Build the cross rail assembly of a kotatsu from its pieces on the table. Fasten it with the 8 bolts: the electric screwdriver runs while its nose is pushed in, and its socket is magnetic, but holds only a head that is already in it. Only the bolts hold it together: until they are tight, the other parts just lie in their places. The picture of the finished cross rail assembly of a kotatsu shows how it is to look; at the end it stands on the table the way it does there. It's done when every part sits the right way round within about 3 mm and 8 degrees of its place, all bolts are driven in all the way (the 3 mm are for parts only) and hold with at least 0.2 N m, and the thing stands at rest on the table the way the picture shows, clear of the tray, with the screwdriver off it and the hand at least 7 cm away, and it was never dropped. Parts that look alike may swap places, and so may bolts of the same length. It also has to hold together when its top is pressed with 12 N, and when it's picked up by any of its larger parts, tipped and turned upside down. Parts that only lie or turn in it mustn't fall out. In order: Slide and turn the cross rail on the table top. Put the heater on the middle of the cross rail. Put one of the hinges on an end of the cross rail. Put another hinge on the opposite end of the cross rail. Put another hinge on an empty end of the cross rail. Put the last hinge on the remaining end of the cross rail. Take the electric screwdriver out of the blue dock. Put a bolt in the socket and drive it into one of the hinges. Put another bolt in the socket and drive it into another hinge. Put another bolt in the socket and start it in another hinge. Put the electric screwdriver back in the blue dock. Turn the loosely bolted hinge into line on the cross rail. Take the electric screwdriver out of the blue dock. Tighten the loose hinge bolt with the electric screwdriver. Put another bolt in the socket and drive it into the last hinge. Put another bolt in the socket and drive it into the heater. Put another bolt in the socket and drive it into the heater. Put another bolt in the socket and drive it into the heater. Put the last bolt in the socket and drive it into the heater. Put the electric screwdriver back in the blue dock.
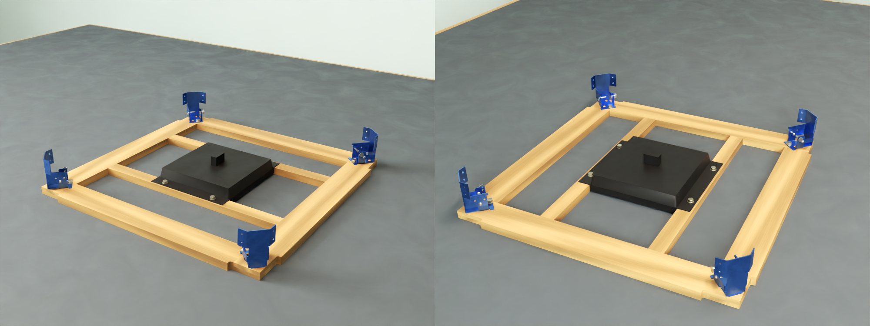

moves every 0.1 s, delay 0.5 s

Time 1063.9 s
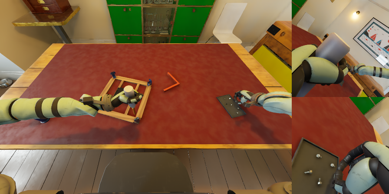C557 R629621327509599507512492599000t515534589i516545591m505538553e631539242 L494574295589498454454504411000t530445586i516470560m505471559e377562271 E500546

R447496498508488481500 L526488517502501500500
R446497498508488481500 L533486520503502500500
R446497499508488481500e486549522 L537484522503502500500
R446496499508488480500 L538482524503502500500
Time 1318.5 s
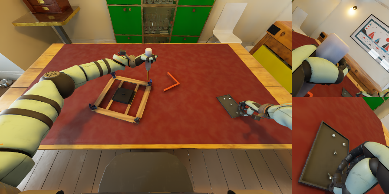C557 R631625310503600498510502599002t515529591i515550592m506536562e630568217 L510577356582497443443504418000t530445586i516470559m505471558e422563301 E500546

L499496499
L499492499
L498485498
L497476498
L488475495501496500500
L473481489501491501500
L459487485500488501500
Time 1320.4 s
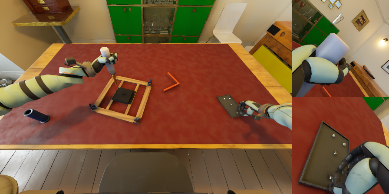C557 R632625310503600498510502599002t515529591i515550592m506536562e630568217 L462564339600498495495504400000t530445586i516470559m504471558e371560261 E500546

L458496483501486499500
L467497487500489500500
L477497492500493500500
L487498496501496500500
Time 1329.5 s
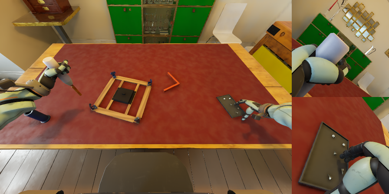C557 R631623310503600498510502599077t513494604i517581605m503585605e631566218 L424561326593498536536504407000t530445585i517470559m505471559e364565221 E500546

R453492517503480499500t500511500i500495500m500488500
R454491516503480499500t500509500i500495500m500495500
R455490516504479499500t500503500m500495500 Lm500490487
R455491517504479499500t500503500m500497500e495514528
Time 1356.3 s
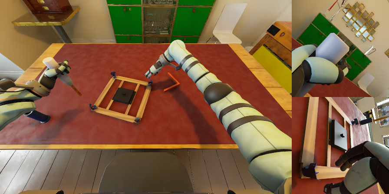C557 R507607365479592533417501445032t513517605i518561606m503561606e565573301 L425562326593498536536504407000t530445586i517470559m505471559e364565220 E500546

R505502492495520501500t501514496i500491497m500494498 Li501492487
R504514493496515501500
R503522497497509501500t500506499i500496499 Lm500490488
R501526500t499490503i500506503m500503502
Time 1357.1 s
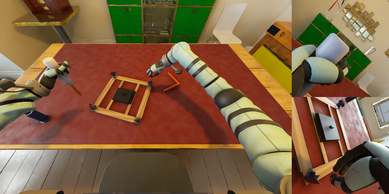C557 R510607361490595528402496480004t514534601i518548603m503552604e575579297 L425562326593498536536504407000t530445586i516470559m504471559e364565220 E500546

Lt498495497m501490488
hold
hold
hold
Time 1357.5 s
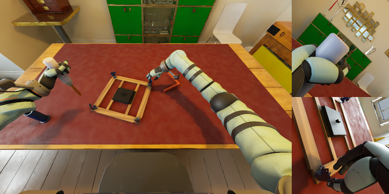C557 R509615361490596528402496481019t513523604i518555606m503555605e573582296 L425562326593498536536504407000t530445586i516470559m504471559e364565220 E500546

hold
hold
hold
hold
Lm500490488
hold
hold
hold
Lt498496496i502493486
hold
hold
hold
Lt499496498
hold
hold
Lt499496498
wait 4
Lt498495498
hold
R500501499
R500504500
R500506501 Li501492487
R499507500
R500506500
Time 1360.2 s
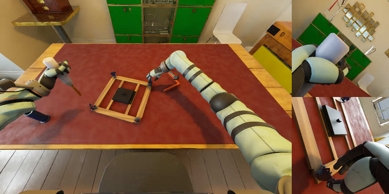C557 R509615362490595528402496481020t513523604i518555606m503555605e573582296 L425562326593498536536504407000t530446586i517470559m505471559e364565220 E500546

R501505501
R501502500
hold
Lt499495496
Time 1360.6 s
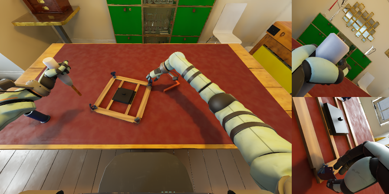C557 R509618362490596528402496480020t513523604i518555606m503555605e571583296 L425562326593498536536504407000t530445586i516470559m505471559e364565220 E500546

hold
hold
Rt500503500i500496500m500497500 Lt499495497
Rt500506500i500494500m500495500
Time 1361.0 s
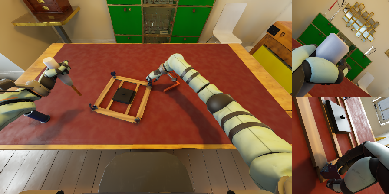C557 R509620363490595528402496481020t513523604i518555606m503555605e570583296 L425562326593498536536504407000t530445585i516470559m505471559e364565220 E500546

Ri500494500m500494500
Rt500505500i500494500m500494500
Rt500505500i500494500m500494500 Lm499490488
Rt500504500i500493500m500494500 Li502493487
Rt500505500m500494500
Rt500505500i500496499
Rt500505500i500498499m500499499
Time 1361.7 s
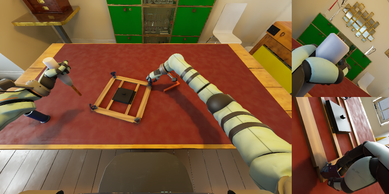C557 R509620363490595528402496481009t513528605i518549606m503550606e570583296 L425562326593498536536504407000t530445585i516470559m505471559e364565220 E500546

Rt500503498i499495498m501497498 Lm501490488
Rt501508496i499492497m501495497
Rt501512495i499488496m501493497
Rt501512495
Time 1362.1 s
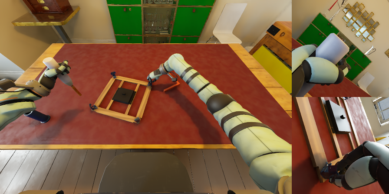C557 R509620363490595528402496480000t513532605i518545606m503545606e570583296 L425562326593498536536504407000t530445585i517470559m504471559e364565220 E500546

hold
hold
Lt498494497
Rt501513495
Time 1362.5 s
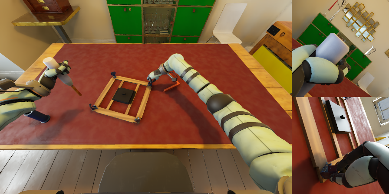C557 R509620363490595528402496480000t513534604i518543606m504544606e570583296 L425562326593498536536504407000t530445585i517470559m505471559e364565220 E500546

hold
hold
Rt502513495
Rm500495497
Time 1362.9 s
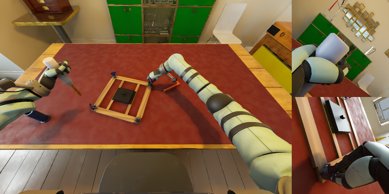C557 R509620363490595528402496481000t513534604i519542606m504543606e570583296 L425562326593498536536504407000t530445585i517470559m505471559e365565220 E500546

hold
hold
hold
Lm500490487
Rm500495498
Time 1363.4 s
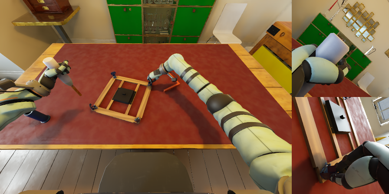C557 R509620363490595528402496481000t513534604i519542606m504543606e570583296 L425562326593498536536504407000t530445586i517470559m505471559e365565220 E500546

hold
hold
hold
Li501492487m500490488
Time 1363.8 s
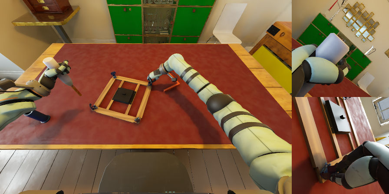C557 R509620363490595528402496481000t513534604i519542606m504543605e570583296 L425562326593498536536504407000t530445586i517470559m505471559e365565220 E500546

hold
hold
Rt502513495
hold
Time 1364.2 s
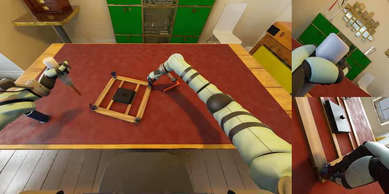C557 R509620363490595528402496481000t513534604i519542606m504543606e570583296 L425562326593498536536504407000t530445586i516470559m505471558e365565220 E500546

hold
hold
hold
hold
Rt503513495
hold
Lt498495496
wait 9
Lt499496498i502493487m500490489
hold
hold
hold
hold
R502496499
R502492499
R502486499
R502480499m500494497
R501478499501495500500i497489495
R499480499503487499500t500509497i498493497
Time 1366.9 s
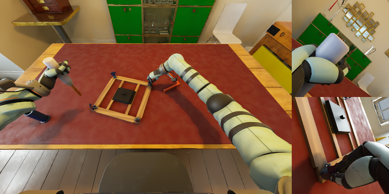C557 R508620363490596528402496480000t514534604i519542606m504544606e570583296 L425562326593498536536504407000t530445585i517470559m504471559e364565220 E500546

R498487501504482498500t501509497m500497499 Lm500490488
R498495502503481497500
R499504501502486498500
R501513500502493499500t501505498i499495498m500498499
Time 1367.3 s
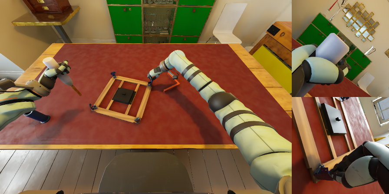C557 R508613363490595528403496477000t513538603i519539605m504540604e571580297 L425562326593498536536504407000t530445585i517470559m504471559e364565220 E500546

R502516499i499496498m500499499
R502513498t501504498
R501508498t501505498
Rt501507498i498492497m501496499
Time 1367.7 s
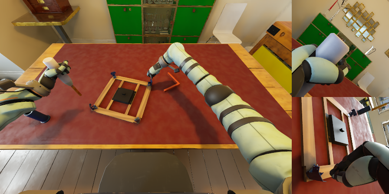C557 R507611364485594529412501453000t513539603i518540605m503540605e564575301 L425562326593498536536504407000t530445585i517470559m504471559e364565220 E500546

Rt502507497i498491496
Rt502508497i499490496m501495498
hold
hold
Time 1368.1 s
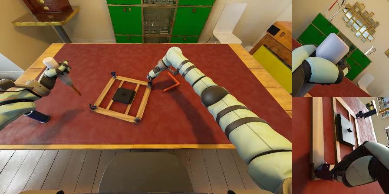C557 R507617364485594530413501452000t512540602i518541605m503541605e562577300 L425562326593498536536504407000t530445585i517470559m504471559e364565221 E500546

R503500499 Lt498495497
hold
hold
Ri496493497
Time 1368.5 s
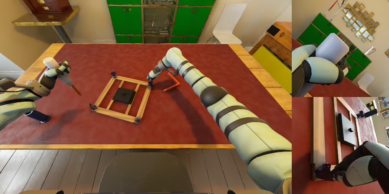C557 R507618364485594530413501452000t513541602i520539605m504541605e562577300 L425562326593498536536504407000t530445585i517470559m504471559e364565221 E500546

Lm501490488
hold
hold
hold
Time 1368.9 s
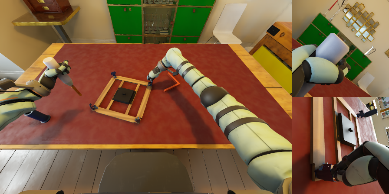C557 R507618364485594530413501452000t513541602i521538604m504540605e562577300 L425562326593498536536504407000t530445585i517470559m504471559e365565221 E500546

Lm500490488
hold
hold
Li501492487
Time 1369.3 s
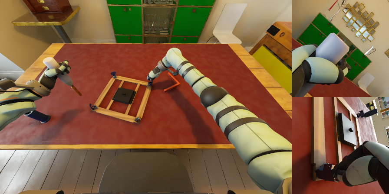C557 R507618364485594530412501452000t513541602i518539604m504540605e562577300 L425562326593498536536504407000t530445585i517470559m505471559e365565221 E500546

hold
hold
Lt499495497
Lm500490488
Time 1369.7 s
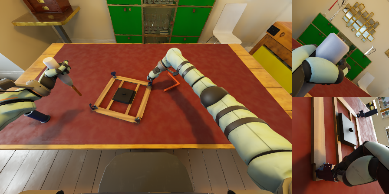C557 R507618364485594530413501452000t513541602i518539604m504540605e562577300 L425562326593498536536504407000t530445585i517470559m505471559e365565220 E500546

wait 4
R503497499t501506497m500496498
R503493499t501497500i500502500m499505500
R503487499t500482502i501515502m499515501
R502480499t501477502i500524501m500522501
R501477498t501477503i500524501m500518501
R501481498t500485500i499516499m500513499
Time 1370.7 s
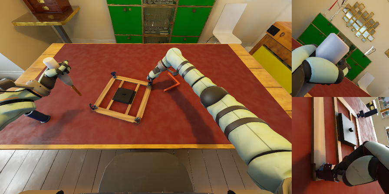C557 R507618364485594530413501452000t513541602i518539604m504540605e562577300 L425562326593498536536504407000t530445585i516470559m505471559e365565220 E500546

R501487498t500492500m500506499 Lm499490488
R501493499
Rt500498500
Lm500490488
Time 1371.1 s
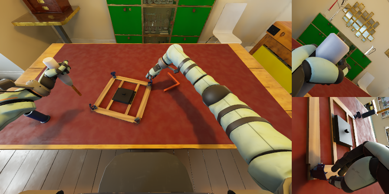C557 R507611364485594530412501452024t513522604i519558606m503559606e564575301 L425562326593498536536504407000t530445585i516470559m505471559e364565220 E500546

Lt498495497
hold
hold
Lm501490488
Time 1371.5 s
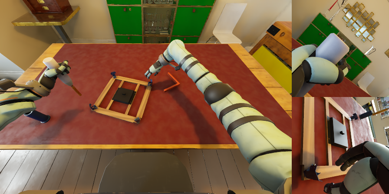C557 R507608364485594530412501452038t513514604i518565605m503565605e564574301 L425562326593498536536504407000t530445586i516470559m504471559e364565220 E500546

hold
Li502493486
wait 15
Lm500490488
hold
hold
hold
Lt499494497
hold
hold
hold
hold
hold
hold
Lt498494496m499490487
hold
hold
Lm500490488
hold
hold
hold
